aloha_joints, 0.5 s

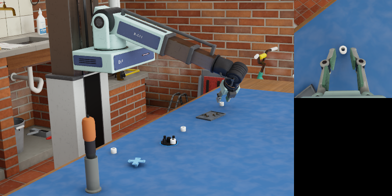R joints -6 71 102 81 36 -102 49, 534 187 799, -52 52 -67, 70 71 0, 34. Torso joints 677. Base. Camera 1461 -1806 1379, -54 80 -25, 83 55 -4
[-0.109, 1.233, 0.102, 0.081, 0.631, -1.788, 0.848, 0.35, 0.677, 0.000, 0.000, 0.000]

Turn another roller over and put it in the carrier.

[-0.123, 1.199, 0.102, 0.081, 0.642, -1.758, 0.852, 0.35, 0.677, 0.000, 0.000, 0.000]
